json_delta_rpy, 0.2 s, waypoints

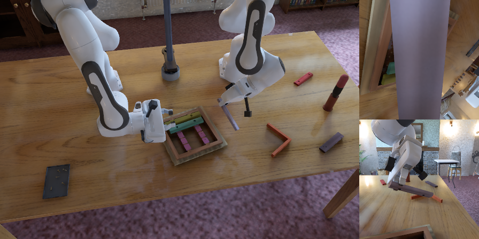R 480 -65 202, 0 100 1, 100 0 0, 50. L 415 174 180, -3 -74 -67, 54 -58 61, 31. Camera 1261 -161 1137, -63 11 -77, 16 99 0

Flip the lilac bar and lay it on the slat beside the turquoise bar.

{"right": {"position": {"x": 0.3, "y": 56.1, "z": 1.9}, "rotation": {"roll": -0.1, "pitch": -0.1, "yaw": -0.3}}, "left": {"position": {"x": 21.0, "y": 23.3, "z": 10.5}, "rotation": {"roll": -8.7, "pitch": 12.2, "yaw": 8.3}, "grip": 0.32}}
